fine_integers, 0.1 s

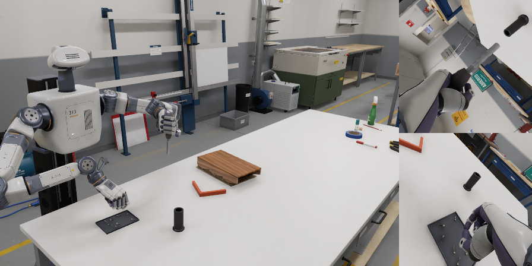R 484 -138 55, 3 8 -100, 96 26 5, 0, tips 18 41 105, 19 54 107, 6 44 65, -10 42 59, -22 41 53. L 624 107 356, 99 14 -9, -12 98 14, 0, tips 35 -64 103, 20 -38 68, 5 -36 68, -9 -30 66, -21 -29 65. Base. Camera 1391 -1005 815, -50 80 -33, 85 53 3
48434,-13784,5504,-18959,-24770,-1285,0,1755,4055,10515,1894,5381,10708,643,4446,6539,-983,4182,5865,-2173,4112,5306,62353,10729,35617,50,16639,2111,0,3512,-6407,10312,2003,-3783,6764,508,-3640,6846,-875,-3013,6620,-2107,-2883,6484,0,0,0

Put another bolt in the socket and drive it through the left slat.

48740,-13804,7203,-16765,-26399,-1100,0,1848,4253,10415,1904,5268,10663,640,4455,6564,-991,4180,5872,-2112,4111,5245,62435,9463,36091,107,16785,1868,0,3443,-6584,10216,2074,-4485,5774,471,-4240,5745,-1070,-4111,5323,-2271,-4047,4658,1,8,1
